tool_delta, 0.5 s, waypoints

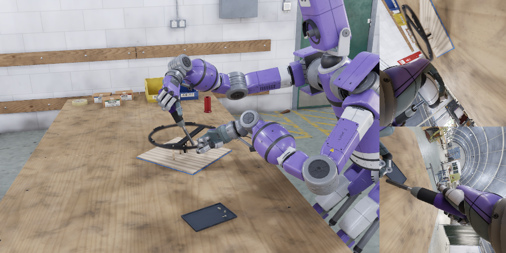R -120 357 1201, -61 72 -34, 29 -19 -94, 0, tips 66 95 79, 21 39 84, 5 30 70, -12 25 54. L 4 505 1200, -86 34 -39, 30 -30 -91, 0, tips 18 -40 106, 19 -52 108, 7 -45 62, -10 -43 56. Base. Camera 646, -1 32 95, 100 4 0

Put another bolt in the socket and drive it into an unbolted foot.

R504501501500501500500t498500501i500499494m500503493r501503497 L500500500500500500500t501490494i503513489m500500500r500501501 B500500500
